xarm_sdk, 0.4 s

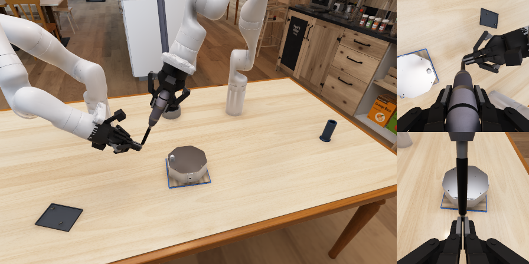R 400 -197 920, 0 77 -64, 100 -1 0, 2. L 399 -96 1068, 0 -44 -90, -36 -84 41, 32. Camera 1028 -170 1438, -76 24 -61, 28 96 2
right.set_servo_cartesian([399.6, -196.6, 920.5, -179.6, -50.5, 89.3])
right.set_gripper_position(16)
left.set_servo_cartesian([399.0, -96.1, 1068.0, 155.3, -9.3, -18.9])
left.set_gripper_position(322)

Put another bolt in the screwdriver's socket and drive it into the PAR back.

right.set_servo_cartesian([400.4, -194.1, 925.5, -179.7, -50.5, 89.4])
right.set_gripper_position(0)
left.set_servo_cartesian([399.5, -95.9, 1068.9, 159.0, -16.1, -35.6])
left.set_gripper_position(223)
